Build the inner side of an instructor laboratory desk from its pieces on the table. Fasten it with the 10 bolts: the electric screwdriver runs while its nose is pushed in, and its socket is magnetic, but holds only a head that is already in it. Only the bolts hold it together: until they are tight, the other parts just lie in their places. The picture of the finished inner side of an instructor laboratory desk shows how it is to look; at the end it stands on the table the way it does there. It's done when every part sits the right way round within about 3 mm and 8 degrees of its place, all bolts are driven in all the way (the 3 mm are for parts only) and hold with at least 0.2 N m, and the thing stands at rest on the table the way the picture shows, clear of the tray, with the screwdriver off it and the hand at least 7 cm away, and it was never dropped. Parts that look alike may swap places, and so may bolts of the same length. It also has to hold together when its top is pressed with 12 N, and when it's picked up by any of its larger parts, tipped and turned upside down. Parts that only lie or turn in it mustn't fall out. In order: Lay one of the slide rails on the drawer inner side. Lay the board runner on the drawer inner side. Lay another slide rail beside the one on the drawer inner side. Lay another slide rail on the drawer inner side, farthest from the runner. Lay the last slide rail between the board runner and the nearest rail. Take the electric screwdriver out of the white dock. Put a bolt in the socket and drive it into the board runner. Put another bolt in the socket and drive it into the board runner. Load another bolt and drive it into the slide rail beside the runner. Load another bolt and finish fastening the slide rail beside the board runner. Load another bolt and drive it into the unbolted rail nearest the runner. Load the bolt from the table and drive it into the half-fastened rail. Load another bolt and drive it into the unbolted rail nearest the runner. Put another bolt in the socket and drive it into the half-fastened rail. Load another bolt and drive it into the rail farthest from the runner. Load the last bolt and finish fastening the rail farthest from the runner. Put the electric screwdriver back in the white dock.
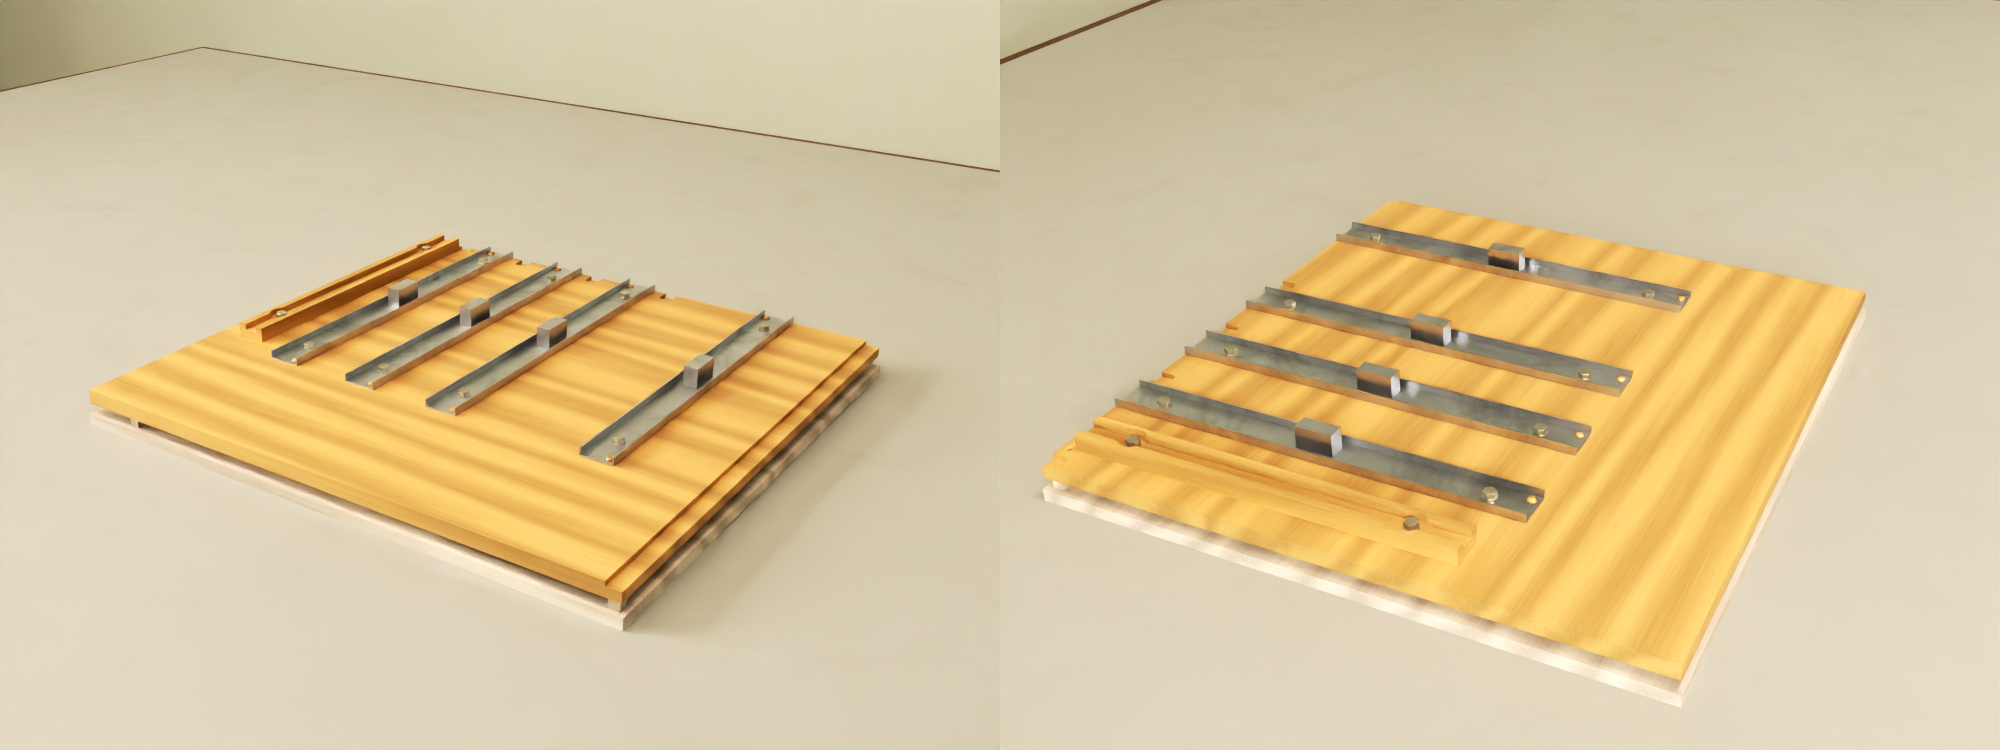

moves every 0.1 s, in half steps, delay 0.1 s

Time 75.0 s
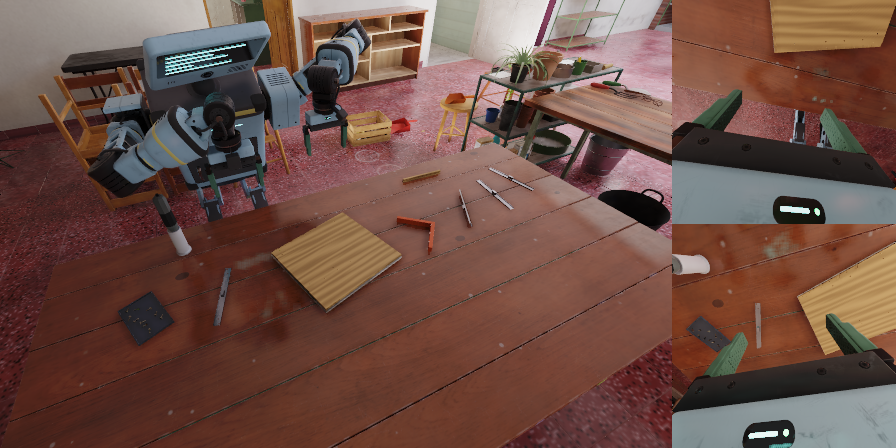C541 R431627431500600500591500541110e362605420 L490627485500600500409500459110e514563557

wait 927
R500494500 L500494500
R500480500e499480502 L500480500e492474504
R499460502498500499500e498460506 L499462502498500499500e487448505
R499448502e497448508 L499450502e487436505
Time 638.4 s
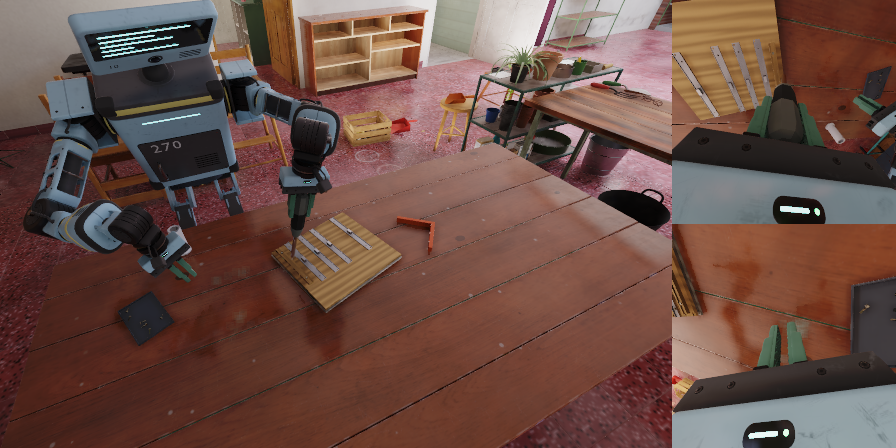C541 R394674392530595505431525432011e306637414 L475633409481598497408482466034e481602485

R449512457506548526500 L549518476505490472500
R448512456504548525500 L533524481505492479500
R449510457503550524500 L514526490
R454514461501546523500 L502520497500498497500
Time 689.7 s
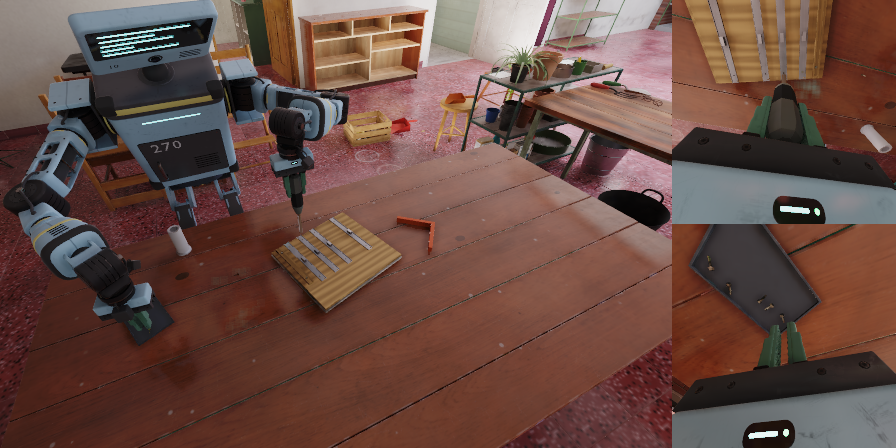C541 R372685362501600499596500529011e311619408 L467641444500600500409500459034e496603513

R497532505500498500500 L500516500
R498526503 L499512502
R499518502 L499510502
L500508500
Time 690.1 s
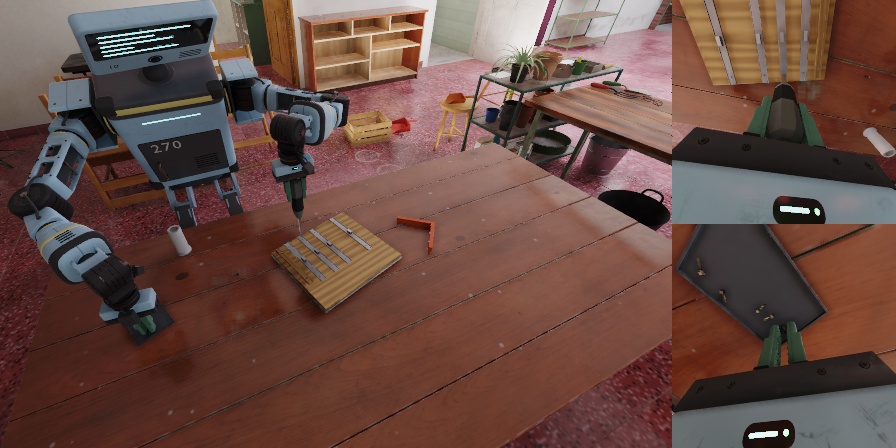C541 R372691363501600500595499531011e311622409 L467645444500600500409500459034e496605513

R499504502500500500497 L500506500
R500500500
hold
R500500500500500500497
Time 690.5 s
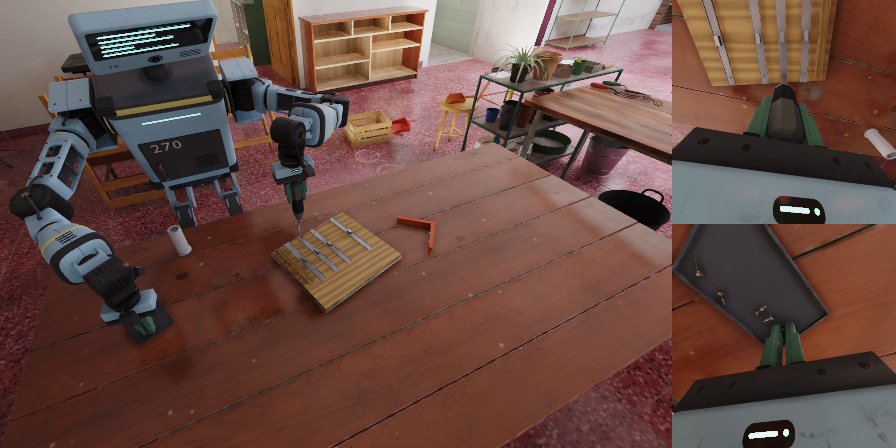C541 R371692363501600499595499531007e311623409 L467647444500600500409500459034e496606514

hold
hold
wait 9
Le486566488
hold
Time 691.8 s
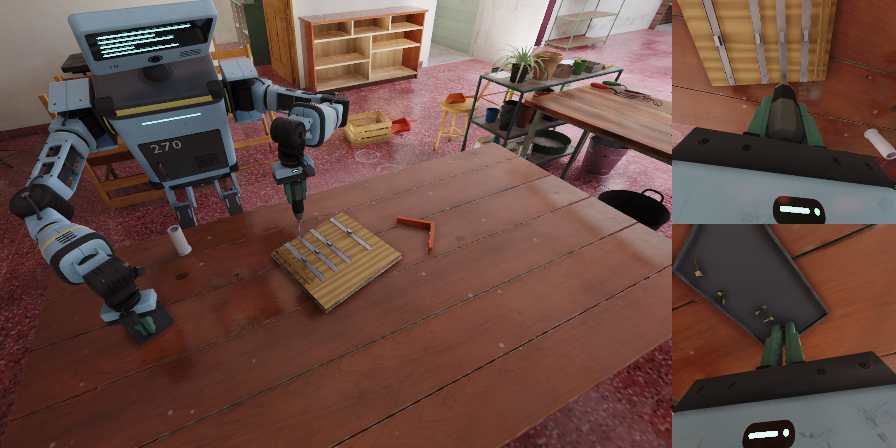C541 R371692363501600499595499531006e311623409 L467647444500600500409500459034e496606514

hold
hold
hold
hold
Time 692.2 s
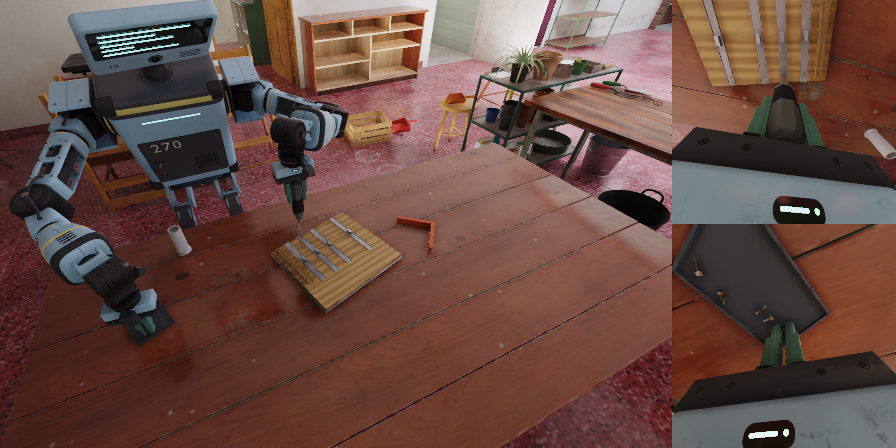C541 R371692363501600499595499531006e311623409 L467647444500600500409500459034e495614512

hold
R496498502 L500502500
R490498503 L500508500
R489498502 L500510500
R490502500 L500508500
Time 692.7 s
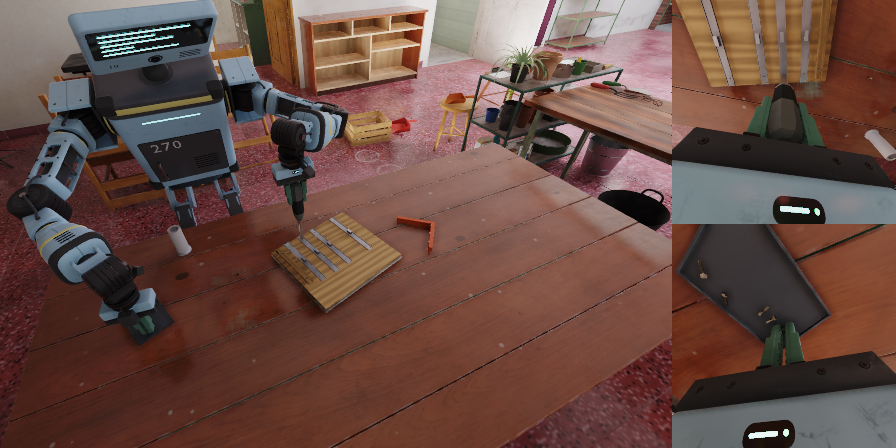C541 R370692363501600499595499531006e310623409 L467648444500600500409500459034e495615512

R494502501 L500506500
R497500500500500500504
R500500500
R500500500
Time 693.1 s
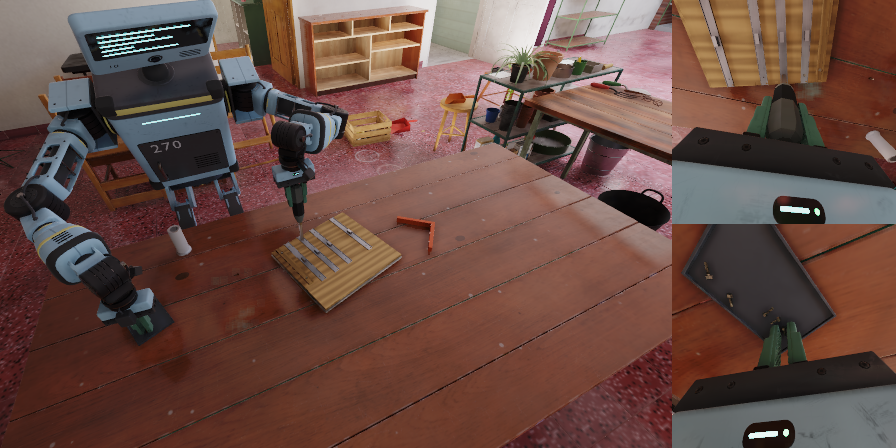C541 R369692363501600499595499531010e308623409 L467649444500600500409500459034e494616512

hold
L500500500
R501500496
R504500491
R505500489 L500502500
R503502492
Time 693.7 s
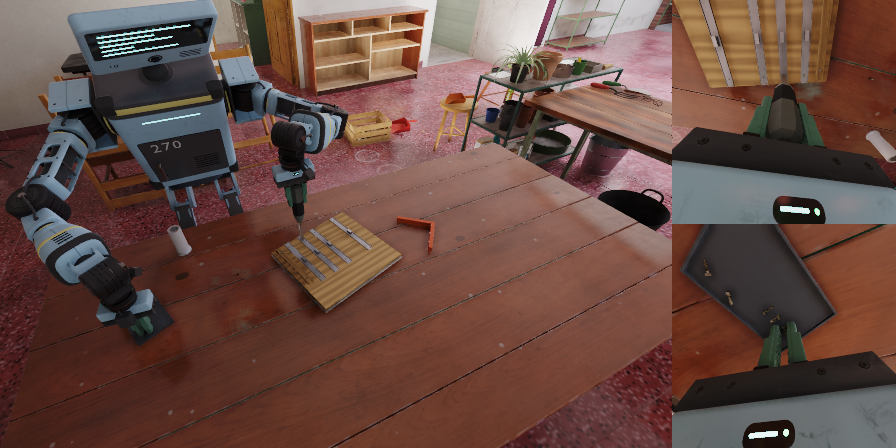C541 R370692362501600500595499530010e309623409 L467649444500600500409500459034e494616512

R501502496
R500502497500500500490
L500504500
hold
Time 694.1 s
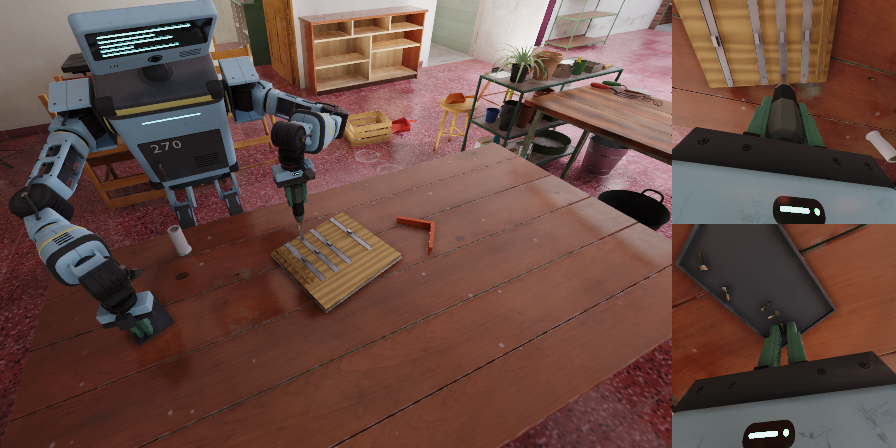C541 R370692361501600500595500530009e311623409 L467649444500600500409500459034e494616512

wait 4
L500504500
hold
hold
hold
L500504500
hold
hold
hold
L500506500
hold
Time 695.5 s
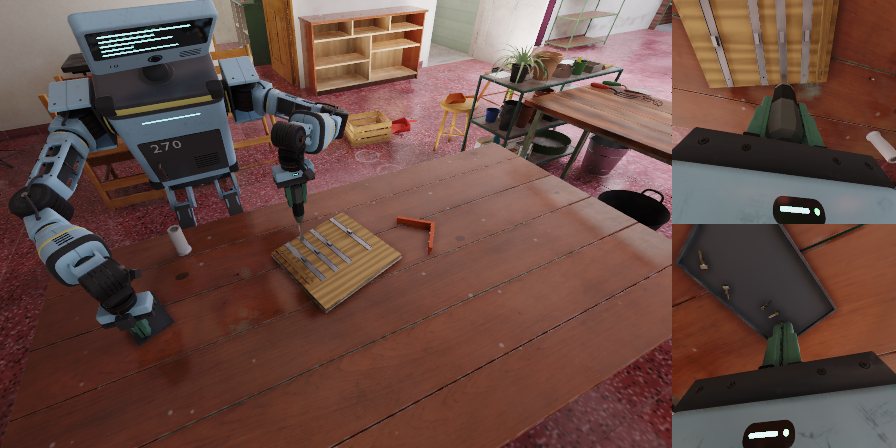C541 R370692361501600500595499531002e311623409 L467650444500600500409500459034e494616513

hold
hold
L500506500
hold
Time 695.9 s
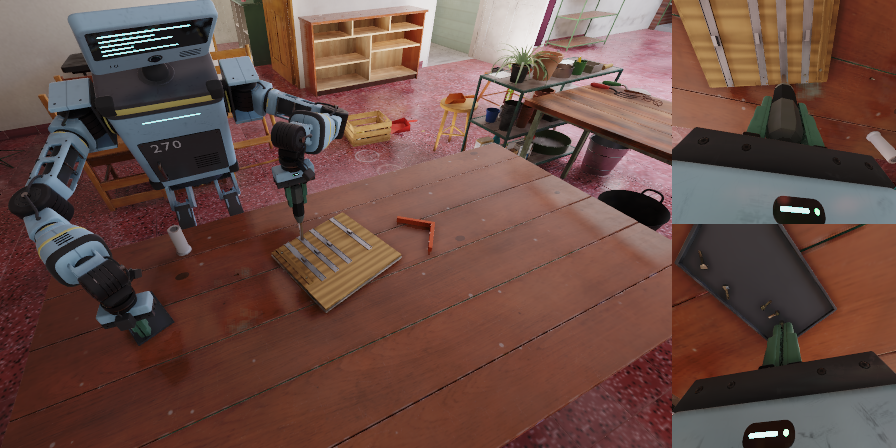C541 R370692361501600500595499531002e311623409 L467650444500600500409500459034e494616513

hold
hold
hold
L498506499
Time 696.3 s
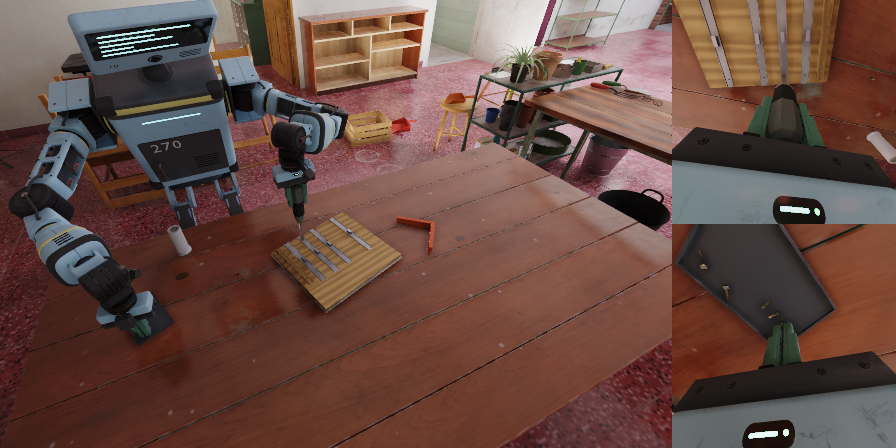C541 R370692361501600500595499531002e311623409 L467650444500600500409500459034e495616513

L498508499
hold
hold
L500506500
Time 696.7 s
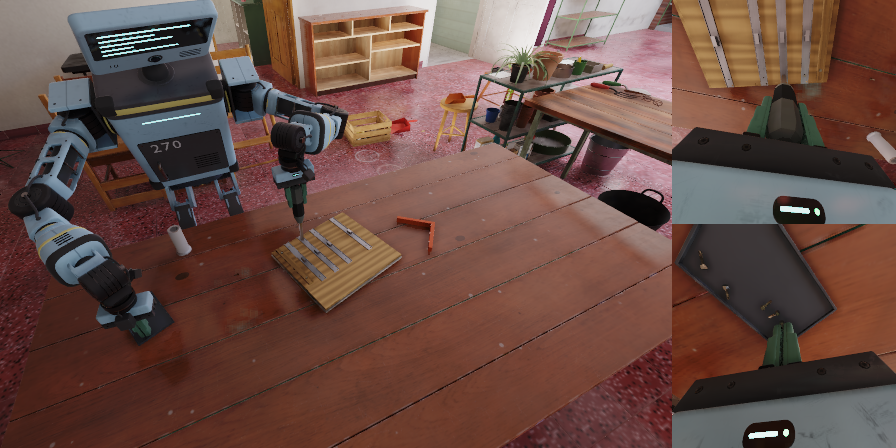C541 R370692361501600500595499531002e311623409 L467650444500600500409500459034e494616513

hold
hold
hold
hold
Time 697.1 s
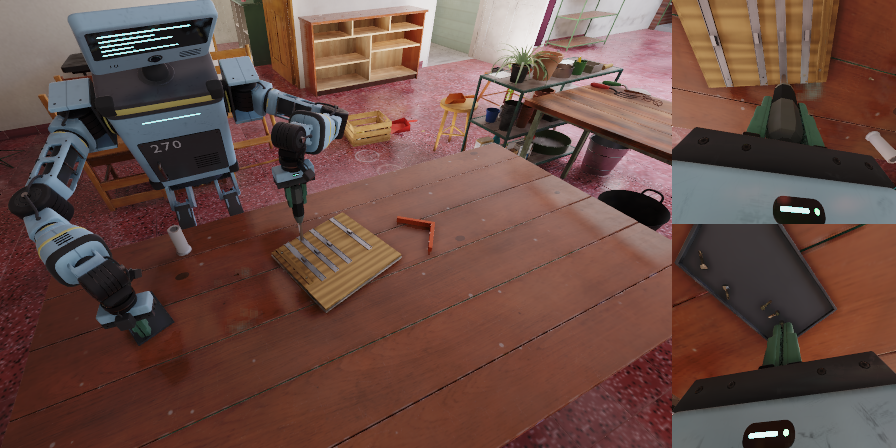C541 R370692361501600500595499531002e311623409 L467650444500600500409500459034e494616513

hold
hold
Re502492497 Le468588483
hold
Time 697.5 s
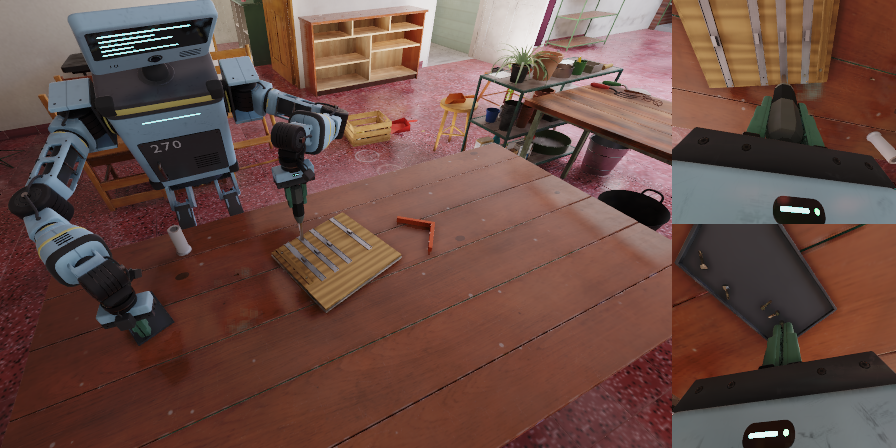C541 R370692361501600500595499531002e311623409 L467650444500600500409500459034e494616513

L503512502
hold
L498508499
hold
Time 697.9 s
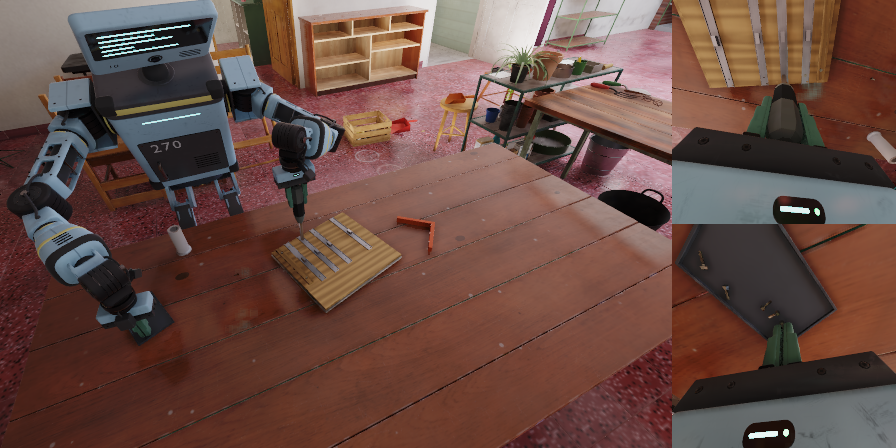C541 R370692361501600500595499531002e311621409 L468650444500600500409500459034e490627510

hold
hold
hold
hold
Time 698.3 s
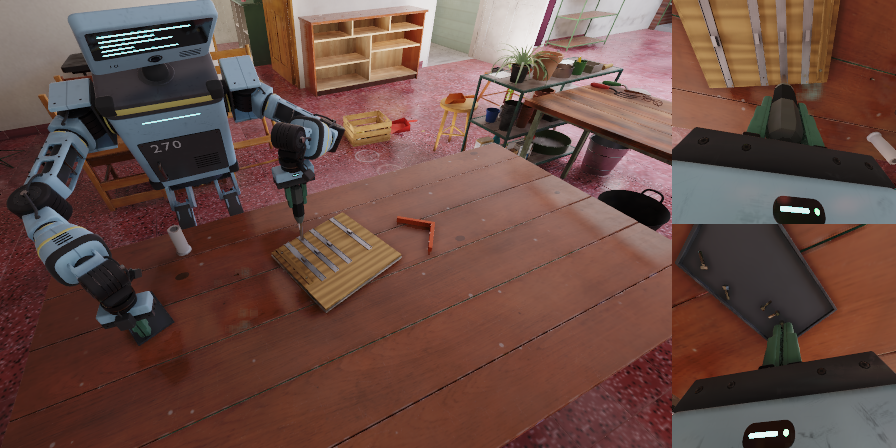C541 R370692361501600500595499531002e311621409 L467650444500600500409500459034e490627510

hold
hold
hold
hold
